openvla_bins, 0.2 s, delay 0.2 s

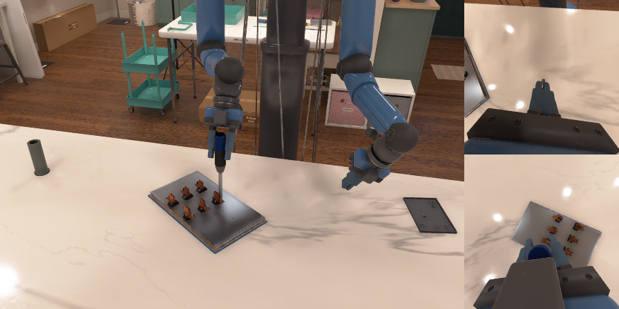R -34 0 1102, -12 99 2, -97 -12 20, 35. L 326 81 1168, -38 55 75, 90 39 18, 2. Camera 747, 0 -85 -52

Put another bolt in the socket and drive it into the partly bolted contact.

128 128 128 128 128 128 1 91 121 133 162 91 110 12
